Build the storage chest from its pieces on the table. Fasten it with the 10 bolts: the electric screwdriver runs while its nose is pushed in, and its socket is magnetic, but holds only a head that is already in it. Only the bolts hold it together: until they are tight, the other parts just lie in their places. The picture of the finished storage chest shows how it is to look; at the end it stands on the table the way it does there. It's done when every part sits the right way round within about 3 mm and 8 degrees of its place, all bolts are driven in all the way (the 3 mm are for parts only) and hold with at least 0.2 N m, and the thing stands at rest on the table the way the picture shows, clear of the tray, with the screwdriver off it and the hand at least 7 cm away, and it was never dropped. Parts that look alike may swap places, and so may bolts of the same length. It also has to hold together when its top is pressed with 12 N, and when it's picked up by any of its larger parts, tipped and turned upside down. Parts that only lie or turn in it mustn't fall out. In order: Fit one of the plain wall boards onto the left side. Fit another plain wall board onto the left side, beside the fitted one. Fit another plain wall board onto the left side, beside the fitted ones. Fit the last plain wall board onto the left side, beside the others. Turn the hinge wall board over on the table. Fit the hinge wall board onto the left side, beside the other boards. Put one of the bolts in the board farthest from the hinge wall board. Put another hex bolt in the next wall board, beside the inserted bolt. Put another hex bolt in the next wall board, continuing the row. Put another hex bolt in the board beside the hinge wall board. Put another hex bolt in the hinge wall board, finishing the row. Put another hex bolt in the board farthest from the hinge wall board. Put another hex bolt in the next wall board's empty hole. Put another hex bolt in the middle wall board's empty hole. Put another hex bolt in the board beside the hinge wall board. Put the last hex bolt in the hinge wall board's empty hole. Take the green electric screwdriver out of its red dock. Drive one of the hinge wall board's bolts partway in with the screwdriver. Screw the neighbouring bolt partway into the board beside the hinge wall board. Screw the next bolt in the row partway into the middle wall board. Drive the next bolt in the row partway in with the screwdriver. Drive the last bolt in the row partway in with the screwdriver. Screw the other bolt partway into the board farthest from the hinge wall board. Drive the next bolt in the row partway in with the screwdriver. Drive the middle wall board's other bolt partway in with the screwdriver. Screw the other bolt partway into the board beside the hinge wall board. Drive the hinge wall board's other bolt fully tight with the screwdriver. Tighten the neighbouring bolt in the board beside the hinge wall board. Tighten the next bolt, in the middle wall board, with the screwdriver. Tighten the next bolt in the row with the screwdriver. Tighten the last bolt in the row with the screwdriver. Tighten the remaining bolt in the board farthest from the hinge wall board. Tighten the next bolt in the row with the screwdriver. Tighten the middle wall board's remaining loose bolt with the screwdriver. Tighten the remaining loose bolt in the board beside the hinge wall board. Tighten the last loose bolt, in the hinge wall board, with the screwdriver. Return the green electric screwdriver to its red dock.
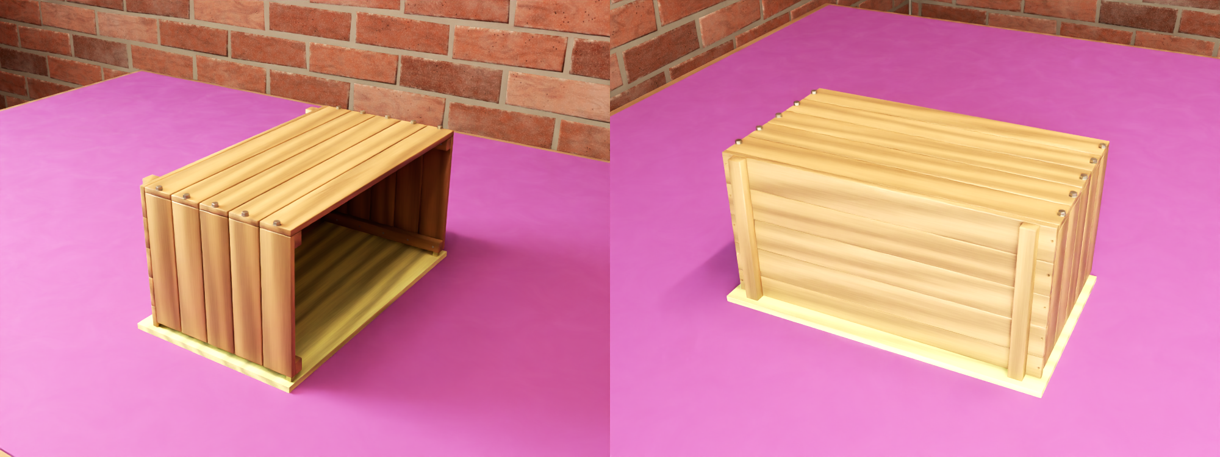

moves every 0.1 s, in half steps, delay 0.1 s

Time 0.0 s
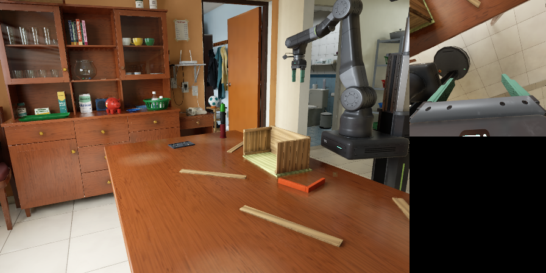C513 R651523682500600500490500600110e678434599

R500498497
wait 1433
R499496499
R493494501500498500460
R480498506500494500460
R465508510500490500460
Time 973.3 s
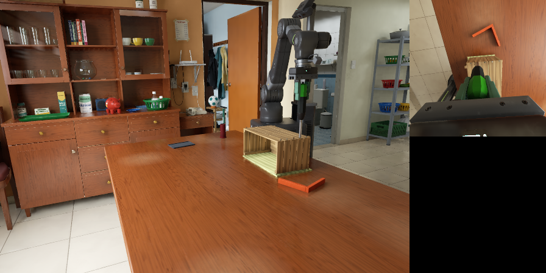C513 R606534534500600500406500466033e616451623

hold
hold
hold
hold
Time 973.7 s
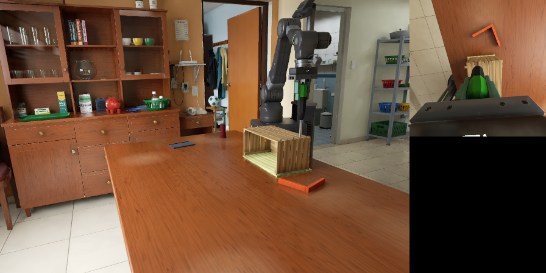C513 R606534534500600500406500466033e616451623

R500506503
hold
hold
hold
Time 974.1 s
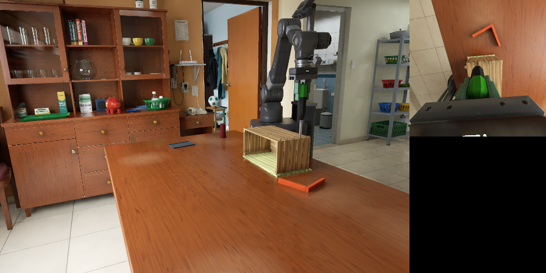C513 R606534534500600500406500466033e616451623

hold
hold
hold
hold
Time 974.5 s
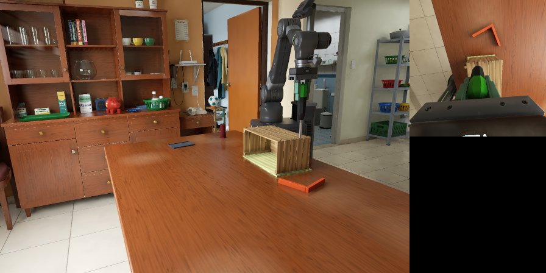C513 R606534534500600500406500466033e616451623

hold
hold
hold
hold
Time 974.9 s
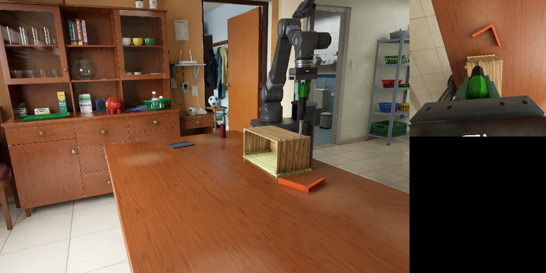C513 R606534534500600500406500466033e616451623

hold
hold
R499500504
R499494504
R499486504
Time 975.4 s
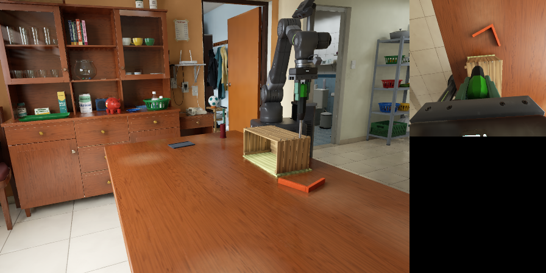C513 R606534534500600500406500466033e615451623

R500482503
hold
R500492503
hold
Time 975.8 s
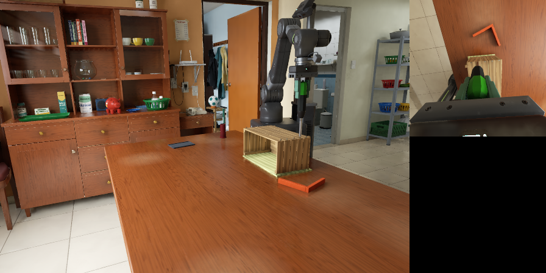C513 R606532534500600500406501466033e615451623

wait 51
R496496501
R490494499
R482490496
R473486493
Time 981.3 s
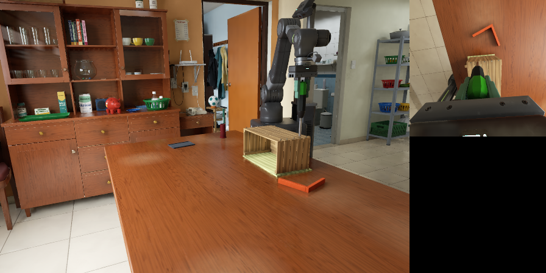C513 R604531533500600500406500466033e615451623

R469484492
R472490492
R480496494
R490504499
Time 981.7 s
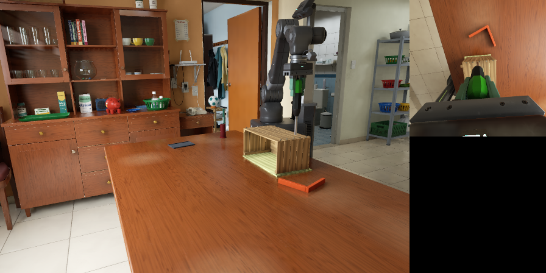C513 R599530531501600500406501466033e612452621

R499508501
R500510503
R500508503
R500508503
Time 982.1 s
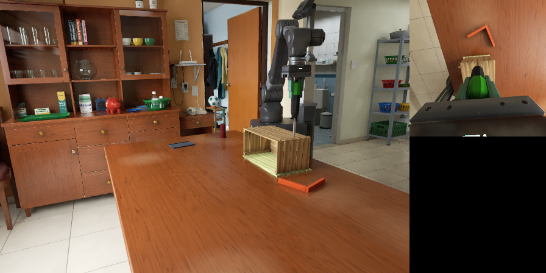C513 R598532531500600500406501466033e612453620

R500508503
R499508501
R500508503
hold
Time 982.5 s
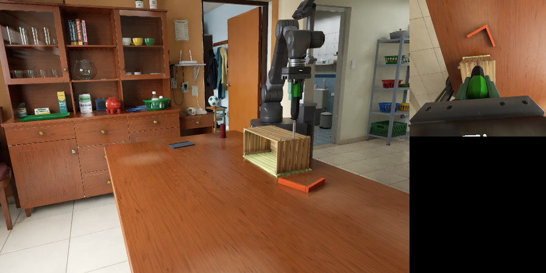C513 R598534531500600500406500466033e612453620

R500506503
hold
R499508504
hold
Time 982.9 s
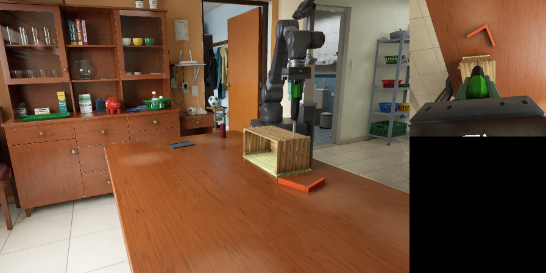C513 R598534531500600500406500466033e612453620

hold
hold
hold
hold
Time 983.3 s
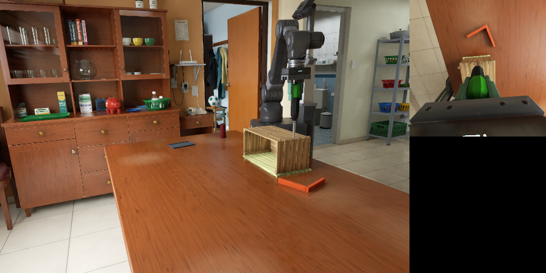C513 R598534531500600500406500466033e612453620

hold
hold
hold
hold
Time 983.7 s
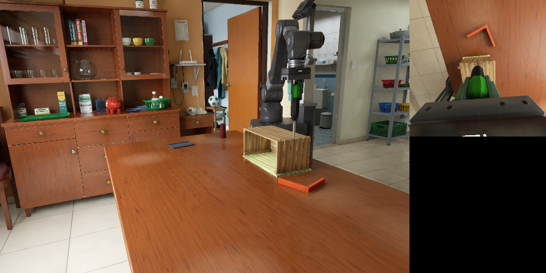C513 R598534531500600500406500466033e612453620

hold
hold
hold
R499506501
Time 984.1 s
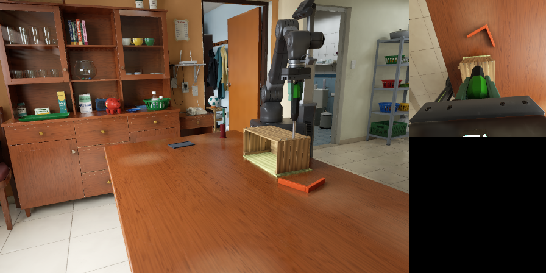C513 R598534531500600500406500466033e612453620

hold
hold
R500504503
hold
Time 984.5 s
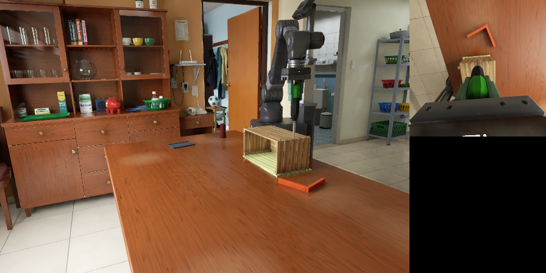C513 R598534531500600500406500466033e612453620

hold
hold
hold
hold
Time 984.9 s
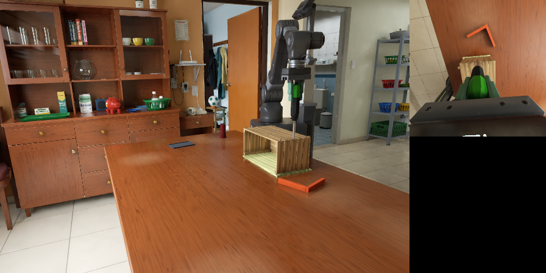C513 R598534531500600500406500466033e612453620

hold
hold
hold
hold
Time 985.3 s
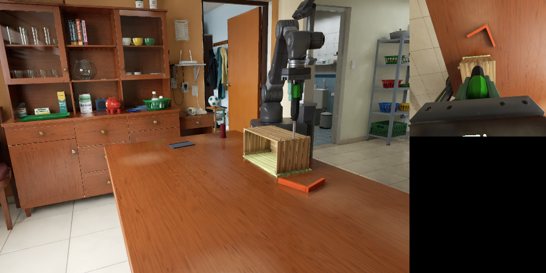C513 R598534531500600500406500466033e612453620

R500502503
R500498503
R500492503
R500486503
R500484503
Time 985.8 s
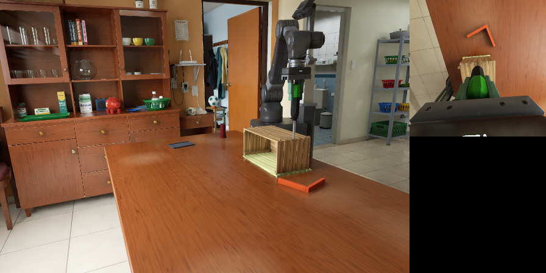C513 R598534531500600500406500466033e612453620

hold
hold
hold
hold
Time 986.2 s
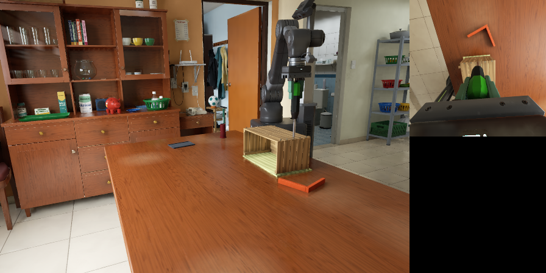C513 R598533531500600500406501466033e612453620

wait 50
R497496503
R492492500
R483488497
R473486493
R466486492
